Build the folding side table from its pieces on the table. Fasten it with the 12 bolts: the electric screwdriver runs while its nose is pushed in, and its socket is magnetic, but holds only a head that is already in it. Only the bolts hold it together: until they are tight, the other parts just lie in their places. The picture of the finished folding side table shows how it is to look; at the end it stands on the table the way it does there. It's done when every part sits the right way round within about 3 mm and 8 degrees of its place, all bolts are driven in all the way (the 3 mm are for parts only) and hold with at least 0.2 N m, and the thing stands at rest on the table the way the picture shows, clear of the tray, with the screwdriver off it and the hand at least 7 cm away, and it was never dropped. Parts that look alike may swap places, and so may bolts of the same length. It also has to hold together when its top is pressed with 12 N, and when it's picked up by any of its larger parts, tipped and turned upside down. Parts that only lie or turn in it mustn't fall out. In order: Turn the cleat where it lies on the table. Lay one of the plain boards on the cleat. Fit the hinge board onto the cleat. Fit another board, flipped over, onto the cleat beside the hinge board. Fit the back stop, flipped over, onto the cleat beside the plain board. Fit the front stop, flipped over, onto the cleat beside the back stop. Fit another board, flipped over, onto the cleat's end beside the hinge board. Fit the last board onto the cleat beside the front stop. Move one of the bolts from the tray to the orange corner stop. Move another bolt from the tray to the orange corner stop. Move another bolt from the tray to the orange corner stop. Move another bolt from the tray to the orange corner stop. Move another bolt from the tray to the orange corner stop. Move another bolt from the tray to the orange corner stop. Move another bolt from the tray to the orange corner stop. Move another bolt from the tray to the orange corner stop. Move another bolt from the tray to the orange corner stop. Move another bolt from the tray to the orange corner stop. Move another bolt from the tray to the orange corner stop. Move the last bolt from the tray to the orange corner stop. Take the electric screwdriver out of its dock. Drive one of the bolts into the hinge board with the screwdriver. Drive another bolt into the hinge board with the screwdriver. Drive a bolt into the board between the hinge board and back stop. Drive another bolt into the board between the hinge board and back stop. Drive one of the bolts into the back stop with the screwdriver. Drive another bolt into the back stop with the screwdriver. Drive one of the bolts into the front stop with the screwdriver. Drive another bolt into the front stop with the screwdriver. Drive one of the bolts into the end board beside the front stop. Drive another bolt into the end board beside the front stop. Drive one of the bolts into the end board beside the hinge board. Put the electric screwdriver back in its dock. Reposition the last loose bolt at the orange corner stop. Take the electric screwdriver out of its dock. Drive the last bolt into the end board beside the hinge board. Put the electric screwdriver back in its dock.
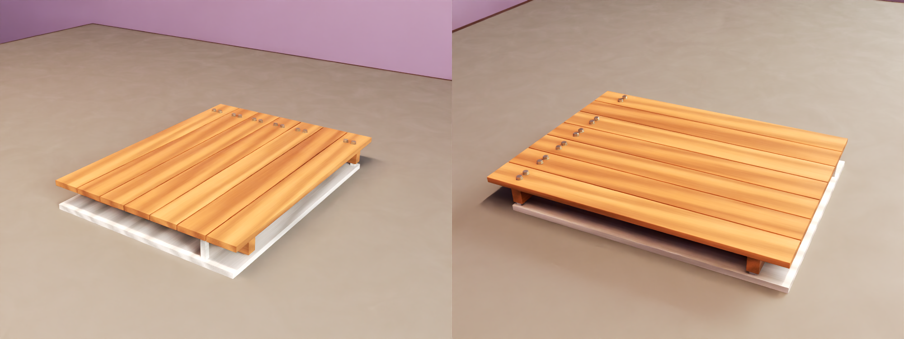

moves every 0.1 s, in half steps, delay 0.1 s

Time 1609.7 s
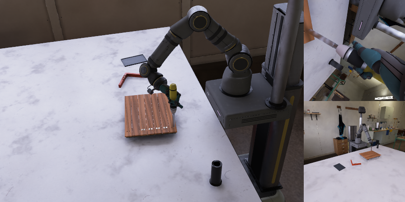C538 R508726525499541409600507502000t556580566i518525562m504523552e537646572

hold
hold
hold
R500504500
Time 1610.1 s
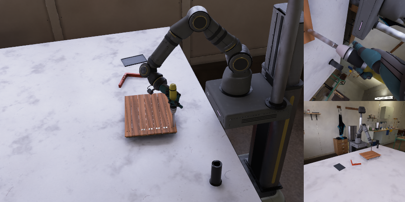C538 R508726525499541409600507502000t556580566i518525562m504523552e537647572

hold
hold
hold
R498504502
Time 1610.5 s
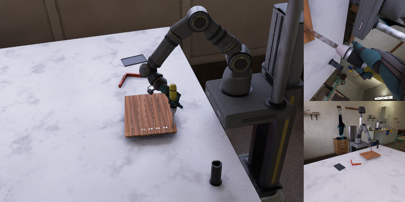C538 R508726525499541409600507502000t556580566i518525562m504523552e537647572

hold
hold
hold
R500504502
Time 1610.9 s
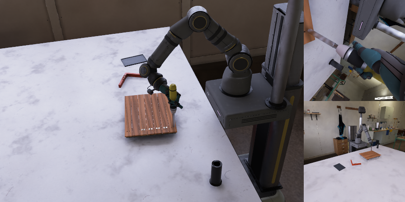C538 R508727525499541409600507502000t556580566i518525562m504523552e537647572

hold
hold
hold
hold
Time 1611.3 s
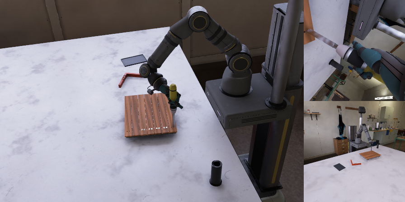C538 R508727525499541409600507502000t556580566i518525562m504523552e537647572

hold
R498504500
hold
hold
